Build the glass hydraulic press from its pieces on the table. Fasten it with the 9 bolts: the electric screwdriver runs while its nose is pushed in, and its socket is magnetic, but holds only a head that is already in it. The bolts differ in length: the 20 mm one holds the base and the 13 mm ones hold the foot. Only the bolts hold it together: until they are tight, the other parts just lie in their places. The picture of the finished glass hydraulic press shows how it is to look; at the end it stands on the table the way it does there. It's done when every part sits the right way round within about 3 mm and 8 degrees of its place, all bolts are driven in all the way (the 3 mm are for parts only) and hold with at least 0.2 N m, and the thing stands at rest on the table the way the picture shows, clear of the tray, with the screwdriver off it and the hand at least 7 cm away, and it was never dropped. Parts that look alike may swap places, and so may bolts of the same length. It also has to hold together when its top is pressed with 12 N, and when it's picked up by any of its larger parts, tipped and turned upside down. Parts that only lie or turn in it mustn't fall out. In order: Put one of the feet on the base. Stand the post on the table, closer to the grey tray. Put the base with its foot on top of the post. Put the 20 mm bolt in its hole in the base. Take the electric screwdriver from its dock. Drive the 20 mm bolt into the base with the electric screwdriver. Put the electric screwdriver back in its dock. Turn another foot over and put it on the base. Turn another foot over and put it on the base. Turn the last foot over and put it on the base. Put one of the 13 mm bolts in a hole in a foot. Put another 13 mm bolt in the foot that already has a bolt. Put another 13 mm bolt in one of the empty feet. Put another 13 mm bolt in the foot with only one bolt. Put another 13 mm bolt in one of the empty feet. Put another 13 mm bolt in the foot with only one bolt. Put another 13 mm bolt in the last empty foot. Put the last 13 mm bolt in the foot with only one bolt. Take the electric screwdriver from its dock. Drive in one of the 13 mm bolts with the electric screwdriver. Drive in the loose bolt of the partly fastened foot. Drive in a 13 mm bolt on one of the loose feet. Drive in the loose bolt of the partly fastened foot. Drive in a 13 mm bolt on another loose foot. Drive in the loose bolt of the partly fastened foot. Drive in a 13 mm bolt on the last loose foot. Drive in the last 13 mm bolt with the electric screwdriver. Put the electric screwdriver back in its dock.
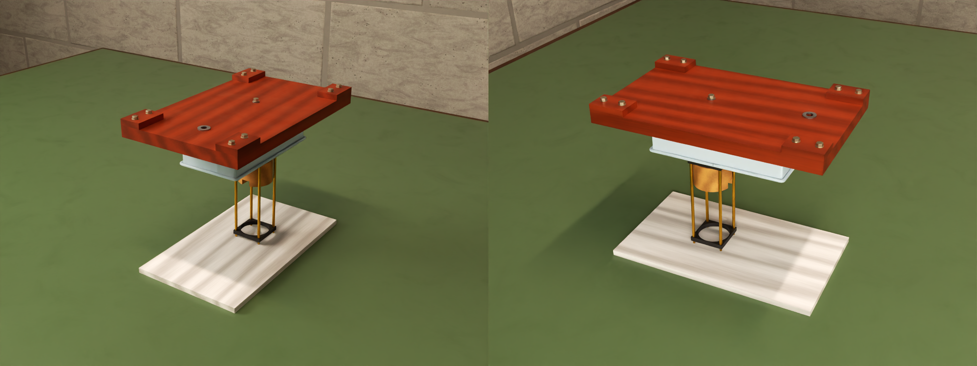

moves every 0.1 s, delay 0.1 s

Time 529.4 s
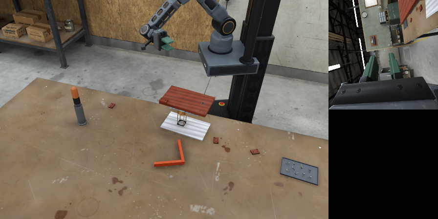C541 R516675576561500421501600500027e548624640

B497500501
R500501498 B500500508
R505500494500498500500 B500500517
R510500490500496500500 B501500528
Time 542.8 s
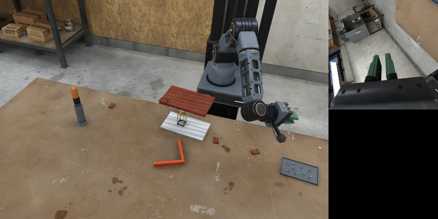C541 R634690455590538522459590511013e586627517

R513523489503501519500
R513524489503501518500
R513524490503502518500
R513524490503502519500
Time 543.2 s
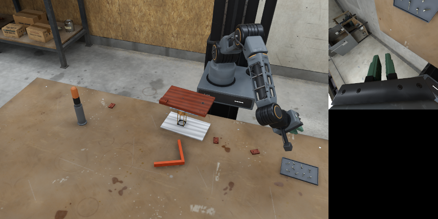C541 R640700450576560524436575516013e591631513

R513525491503502519500
R512525491503502519500
R511525492502503518500
R511524493502503518500
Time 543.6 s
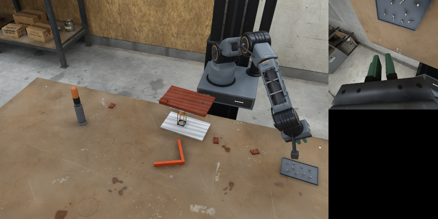C541 R645711446558578525418554521013e598638510

R511525494502502518500
R511525495502502517500
R510525497501503516500
R509524498501503516500
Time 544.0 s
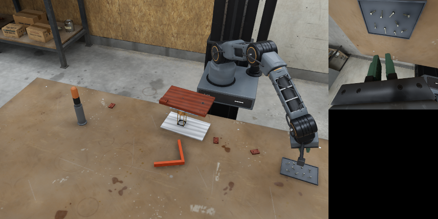C541 R650722444537589526408530526013e605647506

R508523498501502515500
R507523499501502514500
R506521501500502512500
R505520501500502510500
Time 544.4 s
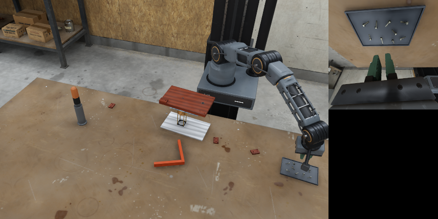C541 R653732443518595526405510530013e612657504

R504519500500502508500
R502518500500501505500
R501516501
R500513500
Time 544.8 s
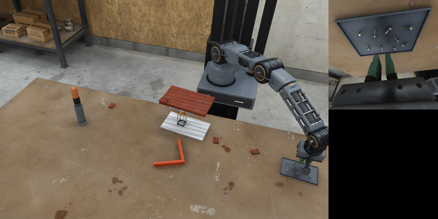C541 R655739443509596526405500532013e616665503

R500510500
R500506500
hold
hold
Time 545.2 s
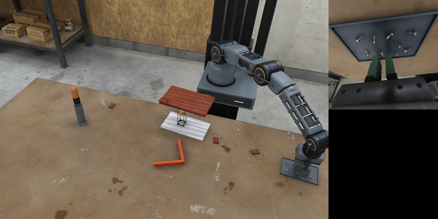C541 R655744443509596526405500532013e616668503

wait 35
R500501500
R500504500
R500506500
R500506500
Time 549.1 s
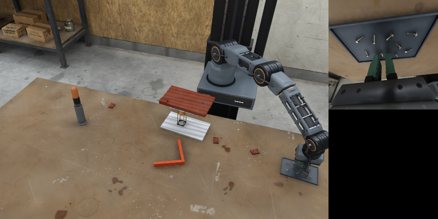C541 R655745443509596526405500532013e616669503

R500504500
hold
hold
R500501500500500500487
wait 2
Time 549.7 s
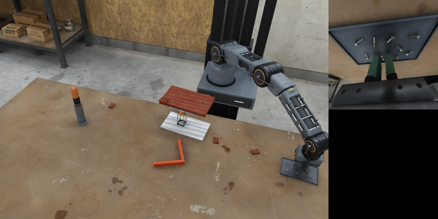C541 R655746443509596526405500532013e617670503

hold
hold
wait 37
R500500500
R499498500
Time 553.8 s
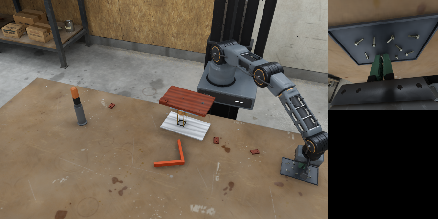C541 R655746443509596526405500532006e617670503

R499495500
R500492500
R499491501
R495489507
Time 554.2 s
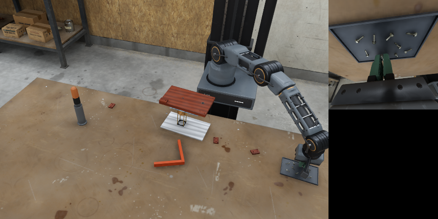C541 R655744443509596526405500532006e616669503

R489488514
R485487520
R482490525
R479493529500501501500
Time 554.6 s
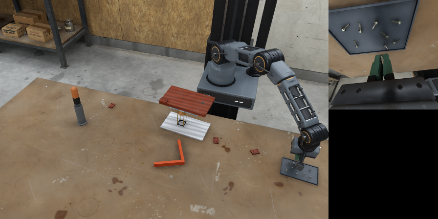C541 R650739450509596526405501532006e614656506

R477497531
R476501533501501500500
R477505533
R478507531
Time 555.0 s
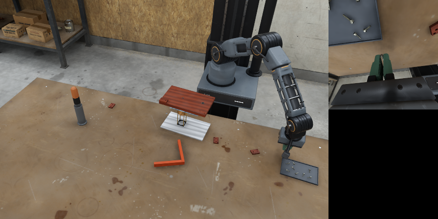C541 R640738463509596526406500533006e610640512

R480508528500501500500
R483509523
R487510517
R494509508
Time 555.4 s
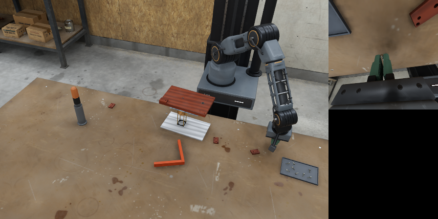C541 R632742474510596526406501534006e606633516

R499507502
R500504500
hold
hold
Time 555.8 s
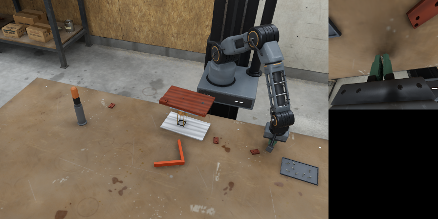C541 R631745476510596526406500534006e606633515

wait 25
R500502500
R500504500
R500504500
R500503500500500500515
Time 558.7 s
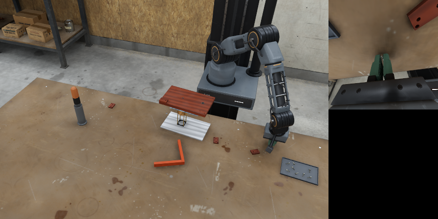C541 R631745475510596526406500534006e606634515

R500502500500500500507
hold
hold
hold
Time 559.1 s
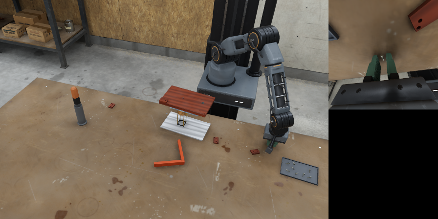C541 R631746476510596526406500534021e606635515

hold
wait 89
R500499500
R500497500
R500494500
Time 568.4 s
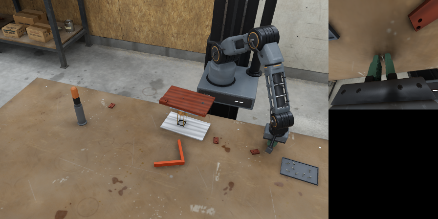C541 R631746475510596526406500534013e606634515

R500491500
R500490500501500500500
R500490500504500499500
R500490499508500497500
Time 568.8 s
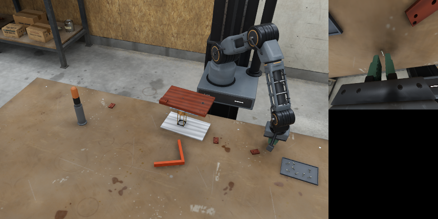C541 R631742476510596527406500534013e606633516

R500491499511501496500
R500492499513501496500
R500493499514501495500
R500493499515500494500
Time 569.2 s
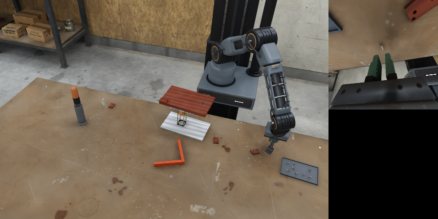C541 R632739475515589542406500535013e604635513

R500493499516500494500
R500494499517501494500
R499495499517501494500
R499496499516501493500
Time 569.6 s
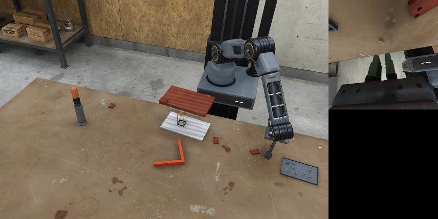C541 R632736475523575562407500536013e603643508

R500496499516501493500
R499498499515501494500
R499500499514501495500
R499502500512500495500
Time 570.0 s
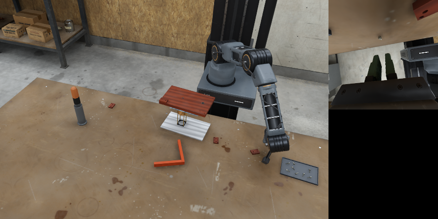C541 R631734474530557576407500537013e601653502

R499505500510500496500
R499508500506500498500
R499512500503500499500
R500513500
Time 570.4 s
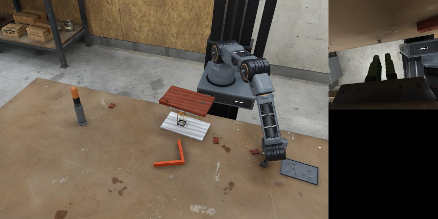C541 R631737474533546583407500537013e600662499

R500512500
R500507500
R500503500
hold
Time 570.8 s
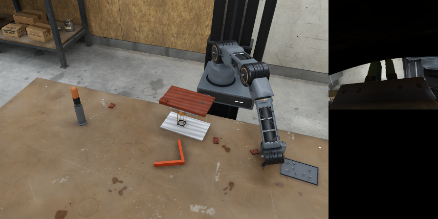C541 R631741474533545583407500537013e600666498

hold
R500500501
hold
hold
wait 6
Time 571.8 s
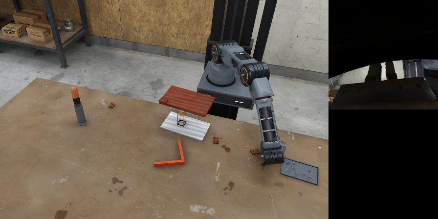C541 R631741474533545583407500537013e600666498

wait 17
R500501500
R500503499500501500500
R500505499500502500500
R500506500500502500500
R501505500500502500500
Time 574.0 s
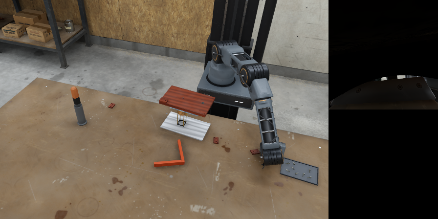C541 R631743474534545582408500538013e600667498

hold
R500501500
R499500500500500500487
hold
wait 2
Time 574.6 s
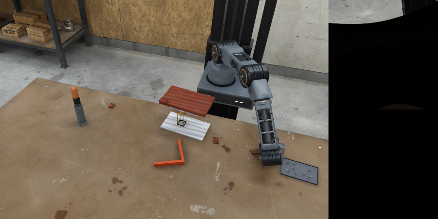C541 R631744474535545582408500540013e600668498

hold
hold
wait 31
R500497500
R500494500
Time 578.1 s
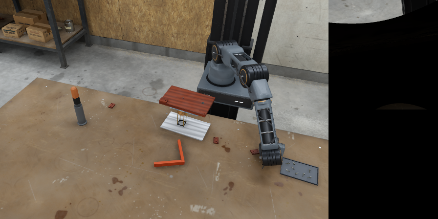C541 R631744474535545582408500540006e600668498

R500491500
R496488500499500500500
R490483501497501502500
R483480502495501503500
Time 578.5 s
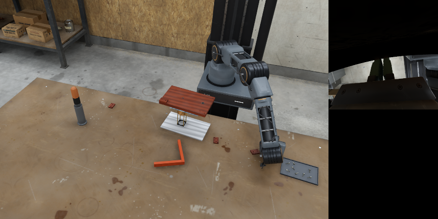C541 R630740474535546582408500540006e599665498

R476477503493502504500
R470475504491503505500
R467472506489503505500
R464471508488503506500
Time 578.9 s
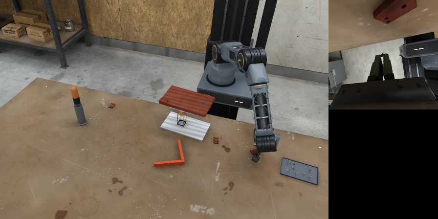C541 R621731475535556575410499543006e594649502

R460471509488503507500
R458471510487503507500
R457471511486503508500
R457472513486504508500
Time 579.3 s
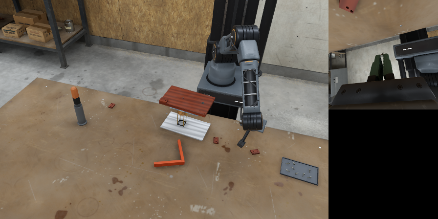C541 R605719479533572562412500548006e586630514

R455472514485504508500
R454473514485504509500
R455474514485504509500
R455475515484504509500
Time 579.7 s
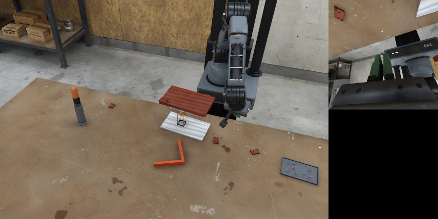C541 R586707485527587542415501553006e580615532

R454476517484504509500
R453478518485505510500
R454480518485505510500
R456484519485504510500
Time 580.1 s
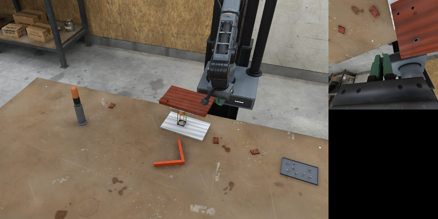C541 R566697492517597519419503558006e578606553

R456488520485504510500
R458493520486505510500
R460497519487505510500
R464500518489504510500
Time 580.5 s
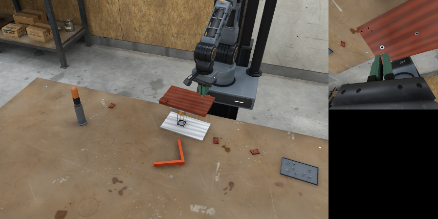C541 R548692501504600497423505563006e582603569

R468502516490504509500
R473505514491503508500
R478507511492503506500
R485510507495502504500
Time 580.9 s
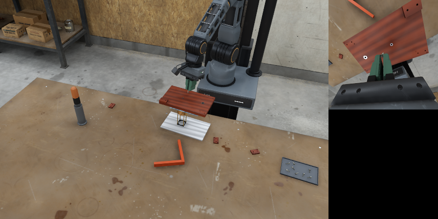C541 R535693508491598481425506566006e585603575

R492513503498501503500
R498514501
R500511500
R500506500
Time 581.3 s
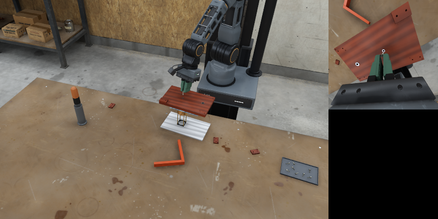C541 R530698510486596477426505567006e585603574

hold
R501501500
hold
hold
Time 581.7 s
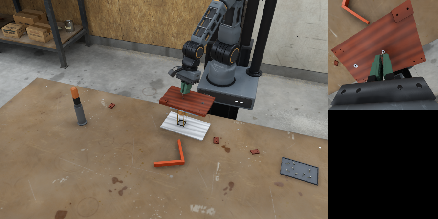C541 R531699510486596477426505567006e584603573

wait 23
R499501500
R499503500
R499505499
R500505499
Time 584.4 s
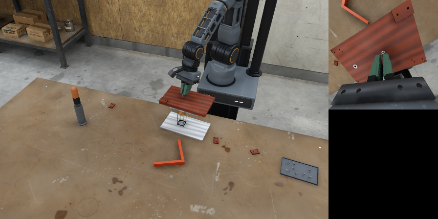C541 R530700510486596477426505567006e583603573

R500504500
hold
R500501500
hold
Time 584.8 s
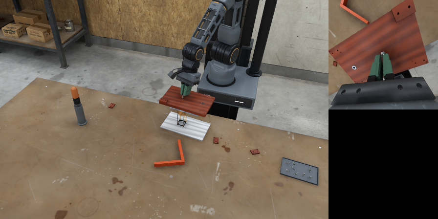C541 R530702510486596477426505567006e583603572

hold
R500500500
R500503500
R500505500
R500504500
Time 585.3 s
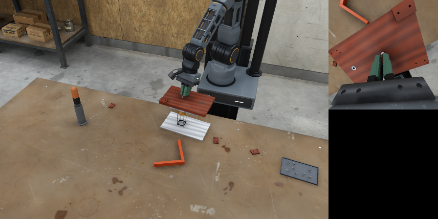C541 R530703510486596477426505567006e582603571

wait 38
R500500500500500500515
R500500500500500500504
hold
hold
hold
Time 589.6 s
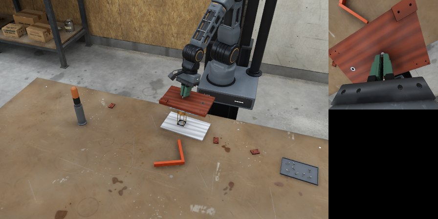C541 R530703510486596477426505567009e582603571

hold
hold
hold
hold
